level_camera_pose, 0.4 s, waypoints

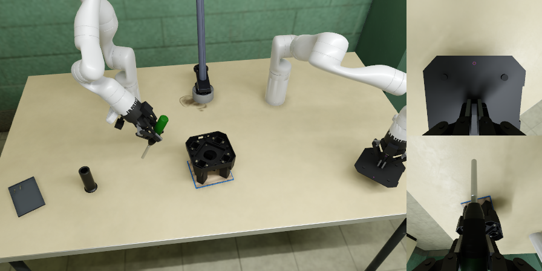R -164 891 848, 57 82 -4, 6 0 100, 30. L 642 1016 819, -5 100 -3, 79 3 -62, 7. Camera 1121, 0 73 68, 100 1 0
R459723462557582496506500600030 L660754455495600497579503438007

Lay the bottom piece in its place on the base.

R459722462557582496506500600000 L640746457495600502538503407000
